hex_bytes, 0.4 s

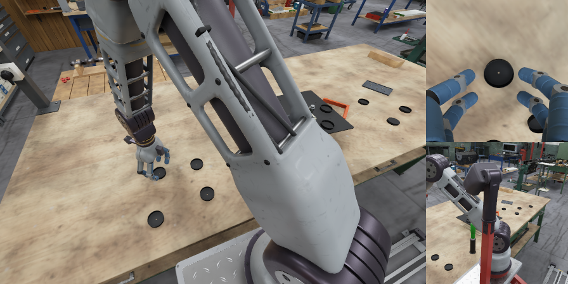R -209 565 380, 0 100 0, 34 0 94, 57, tips 18 -36 146, 18 36 147, -18 37 147, -18 -36 147. Base. Head -21 48. Camera 614, 0 74 67, 100 0 0

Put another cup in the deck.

8077F48578037FA8258C2800800800800800800800800800800800800800800800800800
